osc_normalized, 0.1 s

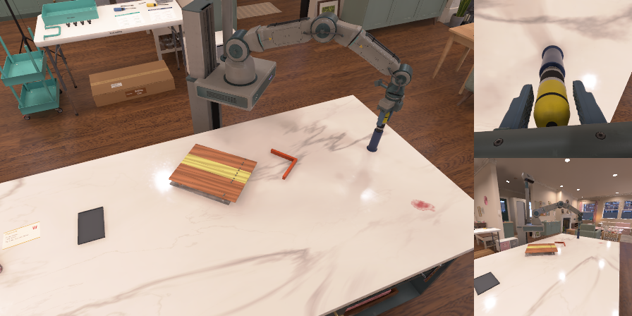R 742 14 170, -1 0 -100, 49 87 0, 46. Base. Camera 631 -1258 1047, -30 64 -70, 91 42 -1

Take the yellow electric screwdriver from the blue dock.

[-0.002, -0.003, -0.007, 0.000, 0.000, 0.000, 0.16, 0.000, 0.000, 0.000]
